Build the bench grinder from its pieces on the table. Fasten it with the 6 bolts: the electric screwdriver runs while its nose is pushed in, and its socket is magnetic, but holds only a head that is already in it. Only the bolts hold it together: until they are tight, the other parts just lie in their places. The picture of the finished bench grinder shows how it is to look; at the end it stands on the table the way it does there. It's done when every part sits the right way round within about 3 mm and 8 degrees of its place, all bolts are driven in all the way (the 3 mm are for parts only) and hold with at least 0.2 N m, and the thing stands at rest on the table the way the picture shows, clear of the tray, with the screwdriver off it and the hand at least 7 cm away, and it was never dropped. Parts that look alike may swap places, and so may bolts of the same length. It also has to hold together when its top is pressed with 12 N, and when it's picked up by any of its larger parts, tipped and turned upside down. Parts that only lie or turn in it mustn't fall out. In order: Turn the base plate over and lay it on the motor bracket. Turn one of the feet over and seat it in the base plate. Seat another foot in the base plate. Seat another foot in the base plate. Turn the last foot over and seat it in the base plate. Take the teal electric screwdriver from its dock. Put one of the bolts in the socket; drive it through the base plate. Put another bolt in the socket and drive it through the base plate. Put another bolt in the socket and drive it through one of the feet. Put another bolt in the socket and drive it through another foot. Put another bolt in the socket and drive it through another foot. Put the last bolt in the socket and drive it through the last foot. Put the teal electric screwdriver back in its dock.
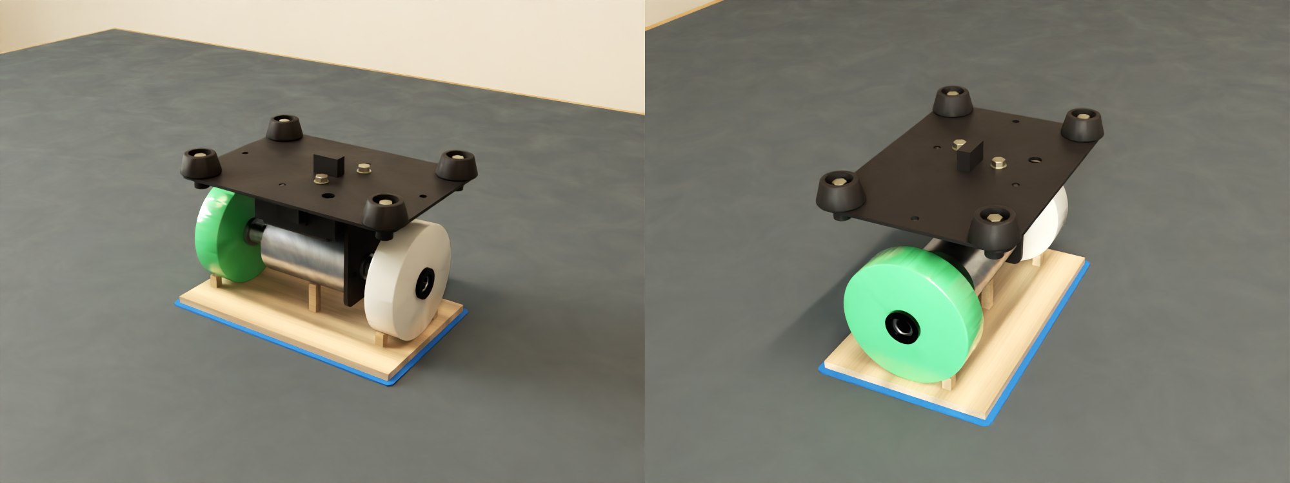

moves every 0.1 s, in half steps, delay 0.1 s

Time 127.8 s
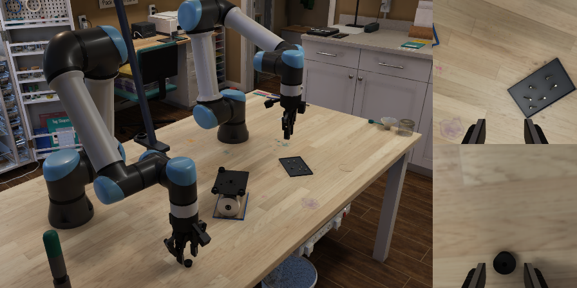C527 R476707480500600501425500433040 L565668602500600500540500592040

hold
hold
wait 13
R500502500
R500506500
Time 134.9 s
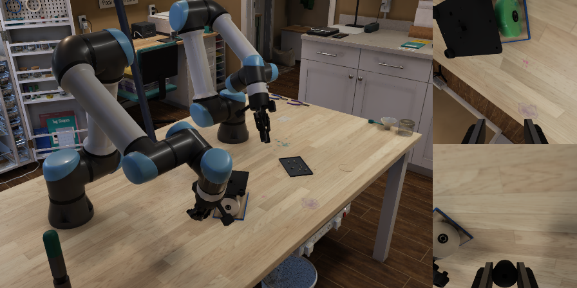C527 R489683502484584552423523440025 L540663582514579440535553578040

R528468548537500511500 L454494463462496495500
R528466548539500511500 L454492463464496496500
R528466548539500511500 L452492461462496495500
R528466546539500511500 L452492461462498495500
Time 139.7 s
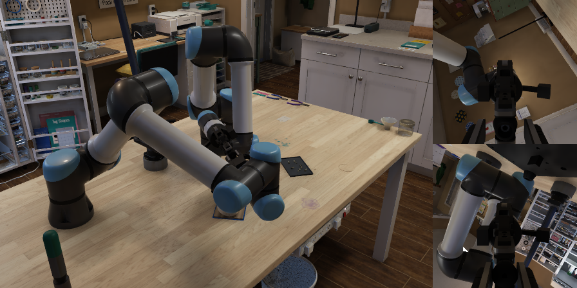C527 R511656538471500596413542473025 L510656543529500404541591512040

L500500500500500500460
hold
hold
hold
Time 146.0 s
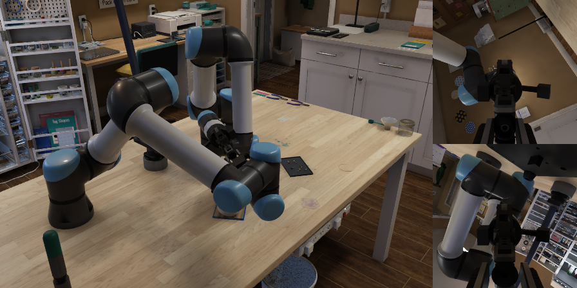C527 R511656538471500596413542473041 L510656543529500404541591512022

hold
R501500496 L499500504
R505500483 L495500517
R504500466498500498500 L493502529506500501500
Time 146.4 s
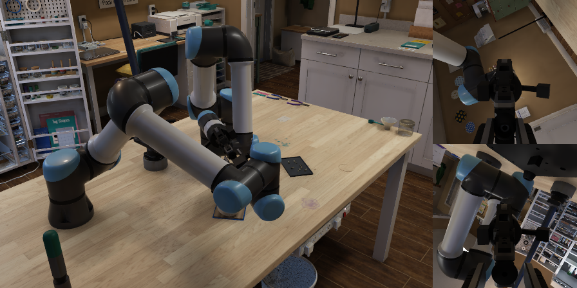C527 R511656537471500596413542473040 L510656543529500404541591512022

R487498445493498495500 L499508530515500505500
R465496433485496491500 L506512523525500508500
R441494433476494486500 L511514518533500510500
R422492435471492483500 L513516517537498511500
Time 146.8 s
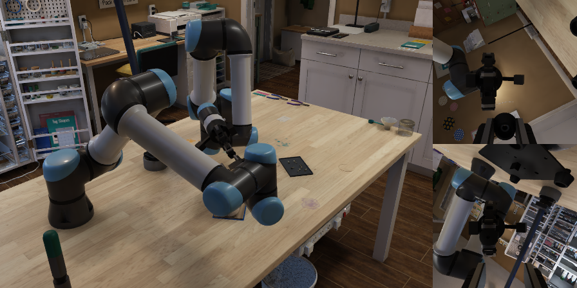C527 R507656525470509595416544469040 L510658549528513405537590523022

R414492438469490482500 L513516517539500511500
R412492438469490482500 L513516519539500511500
R413492440469490482500 L511516518537500511500
R412492438469488482500 L513516519537500511500
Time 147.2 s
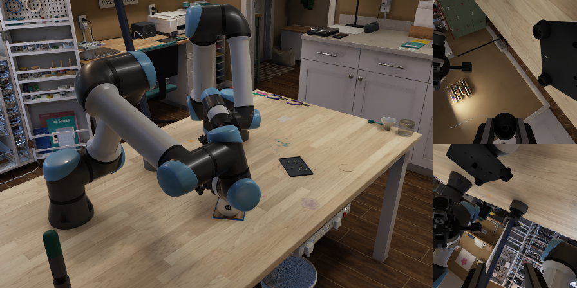C527 R488654511467532589424546455040 L513662553526540412530583547022

R412492438469488482500 L513516521537500511500
R412490436467488482507 L513514521537500511500
R414490438467490482500 L511514518537500511500
R413490440469490482500 L511514518537498511500
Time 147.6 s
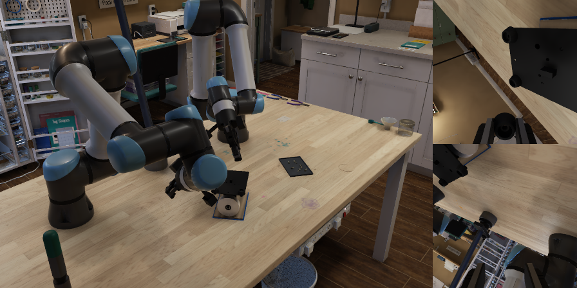C527 R470652498467555576434544439048 L515665556522563425524571566022

R411492440469488482500 L513514519537498511500
R414492438467488482500 L511514520537500511500
R416490436468490484500 L511514520537500511500
R412490436468490484500 L513514521537500511500
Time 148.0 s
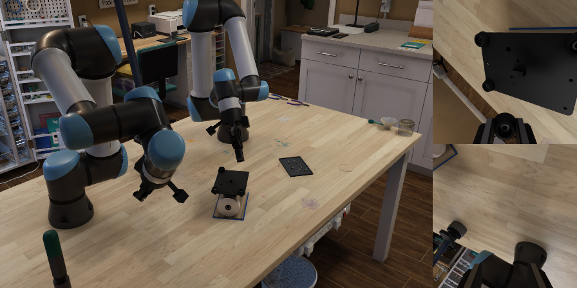C527 R451651484472575560444538426047 L518669560517582445519552583022

R412490436468488484500 L513514519537500511500
R414488436467488482500 L513514519537500511500
R414488436467490482500 L511514518537500511500
R414490438468490484500 L511514520537500511500
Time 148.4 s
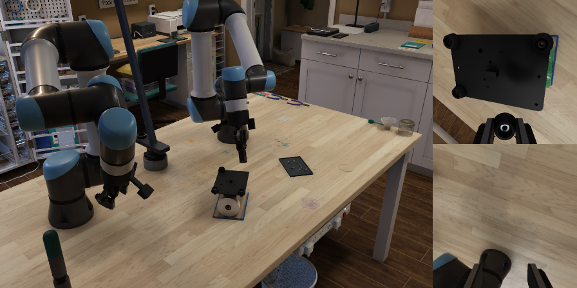C527 R432649470480589540454528416047 L521672564509594468516530594022

R414490438468490484500 L513514519537500511500
R414488436468490484500 L513518519535500510500
R416488436468490484500 L509534516527500507500
R415492438468490484500 L506546511519500505500
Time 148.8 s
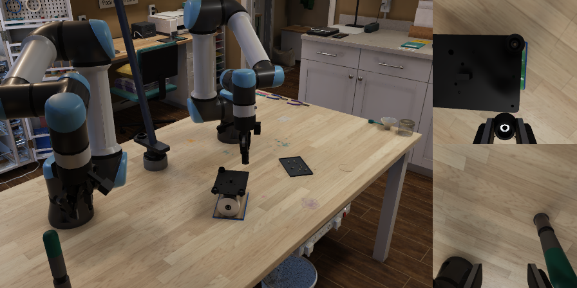C527 R414647456490598519462514408047 L523675569502600493514507599022

R424504446472490485500 L503542505512500502500
R443516457477492490509 L502530500
R470526476487496496500
R491528492 L500504500
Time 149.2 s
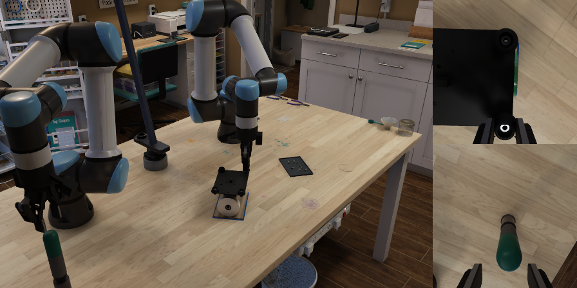C527 R400648445500600501468501405056 L524684570500600500514500599022

hold
R500504502
hold
hold
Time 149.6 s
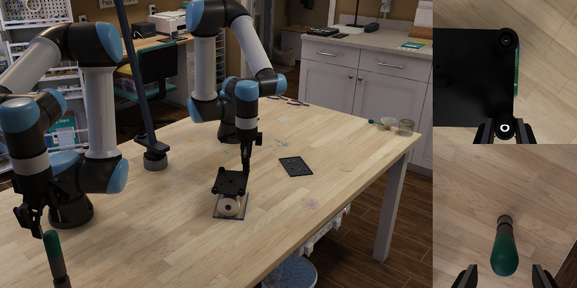C527 R399651445500600500469500405056 L524684570500600500514500599022

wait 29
R500506500 L500502500
R500520500 L498506498
R500538498 L498508498
R500554500 L500508500
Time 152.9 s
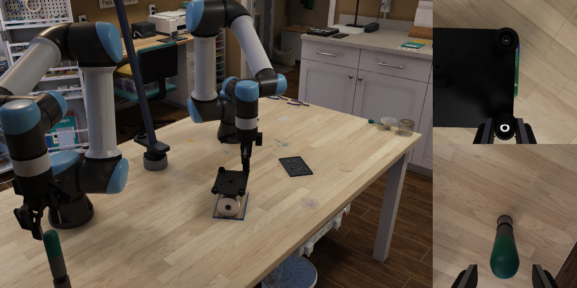C527 R399653445500600500469500405056 L524684569500600500514500599022

R500554500
R500542500 L500504500
R502526502
hold
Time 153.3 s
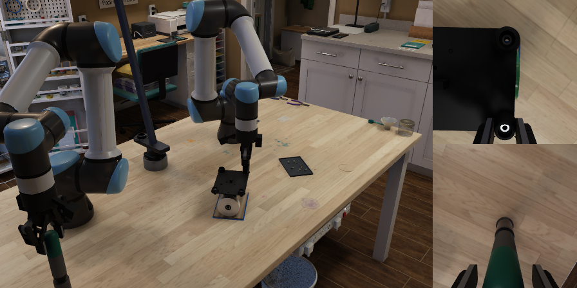C527 R399664445500600501469501405056 L524685569500600500514500599022

R500502500
hold
R500500500500500500460
R500500500500500500460
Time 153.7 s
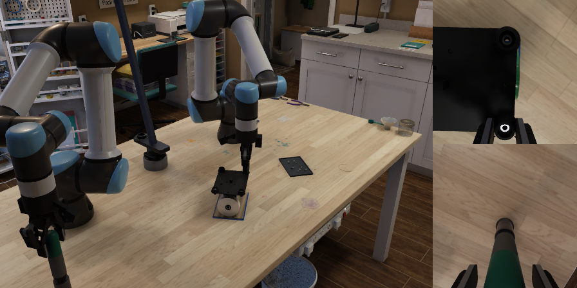C527 R400665445500600500469500405056 L524685569500600500514500599022

R500500500500500500460
R500502500500500500490
R500502500500500500490
R500502500500500500490
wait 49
L500500500500500500515
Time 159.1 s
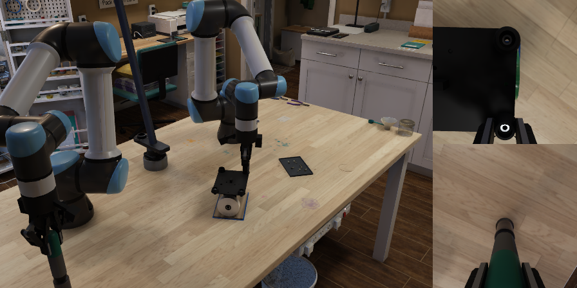C527 R400665445500600500469500405035 L524685569500600500514500599022

L500500500500500500504
L500500500500500500510
hold
hold
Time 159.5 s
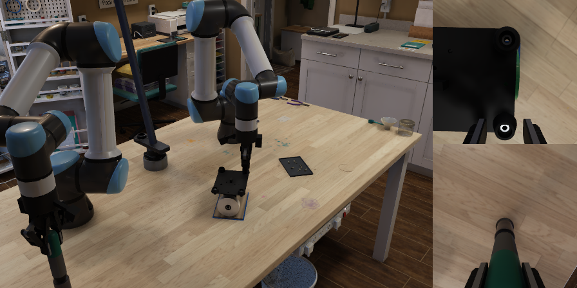C527 R400665445500600500469500405035 L524685569500600500514500599040

hold
hold
L500490500
L500476500
L511466508500494500500
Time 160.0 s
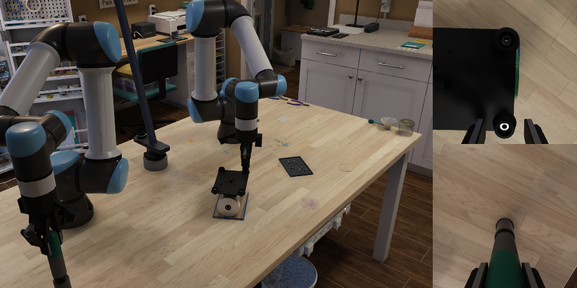C527 R400665445500600500469500405035 L523684569500600500514500599040

L526462525500486500500
L545482543500478500500
L559512555500470500490
L564534560500466500500
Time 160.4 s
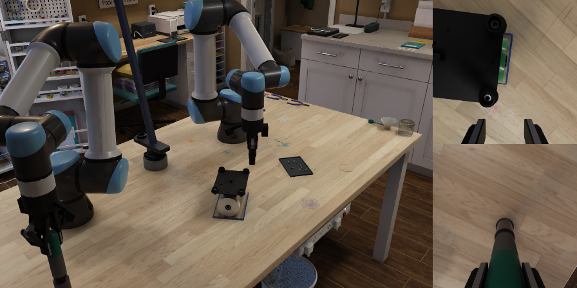C527 R400665445500600500469500405035 L531679576500600499502501600040

L568536563502464500500
L566534563502464500500
L566534563500464498493
L568532565500466498500
